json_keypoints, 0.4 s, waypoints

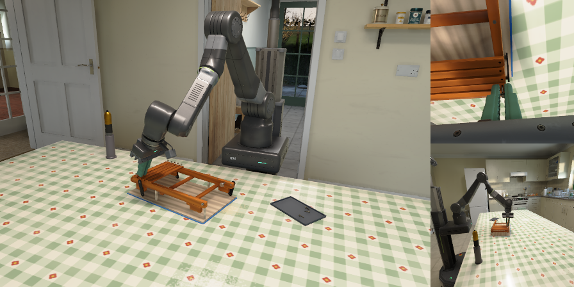R 577 -266 91, -12 -39 -91, 97 -24 -2, 6. Base. Camera 1383 274 504, -90 -32 -31, -34 94 3
{"arm": {"points": [590.8, -219.2, 199.9, 563.9, -263.3, 90.8, 589.3, -269.5, 90.2]}, "base": [0.0, 0.0, 0.000]}

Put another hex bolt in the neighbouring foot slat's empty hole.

{"arm": {"points": [590.4, -219.2, 196.3, 566.5, -263.9, 87.1, 586.0, -268.7, 86.6]}, "base": [0.0, -0.1, 0.000]}
